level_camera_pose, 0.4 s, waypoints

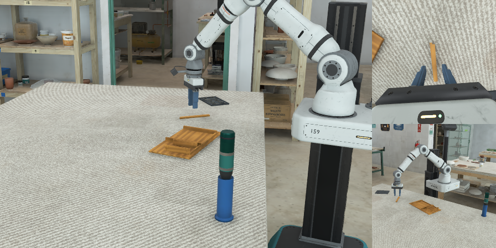R 37 516 1950, -1 100 0, -35 0 94, 40. Base. Camera 1335, 0 30 95, 100 -1 0
R509629737499600500465500594040 B500500500

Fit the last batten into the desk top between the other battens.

R511641738499600500464500593036
